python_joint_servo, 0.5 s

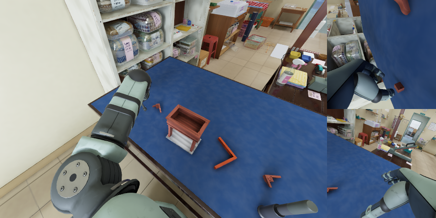R joints 142 50 -24 51 -55 -54 8, 522 -505 1084, 0 50 -87, 100 0 0, 81, tips 13 -10 103, 18 89 104, 3 89 105, -11 90 102. L joints 103 25 -20 73 16 17 -23, 506 632 812, -20 68 -71, -96 -28 1, 20, tips 13 -17 105, 13 -62 106, 6 -37 63, -8 -34 56. Torso joints 711. Base. Head 39 48. Camera 116 49 1442, 52 42 -74, 63 -77 0
right.servo_j([2.473, 0.865, -0.418, 0.891, -0.958, -0.939, 0.140])
right.gripper.move(0.081)
right.move_thumb(0.013, -0.010, 0.103)
right.move_index(0.018, 0.089, 0.104)
right.move_middle(0.003, 0.089, 0.105)
right.move_ring(-0.011, 0.090, 0.102)
left.servo_j([1.793, 0.430, -0.357, 1.274, 0.285, 0.304, -0.402])
left.gripper.move(0.020)
left.move_thumb(0.013, -0.017, 0.105)
left.move_index(0.013, -0.062, 0.106)
left.move_middle(0.006, -0.037, 0.063)
left.move_ring(-0.008, -0.034, 0.056)
torso.move(0.711)
base.move(0.000, 0.000, 0.000)
head.move(0.687, 0.837)

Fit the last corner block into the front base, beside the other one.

right.servo_j([2.472, 0.865, -0.417, 0.890, -0.957, -0.940, 0.140])
left.servo_j([1.748, 0.450, -0.351, 1.225, 0.281, 0.304, -0.395])
left.move_thumb(0.013, -0.016, 0.105)
left.move_middle(0.006, -0.036, 0.062)
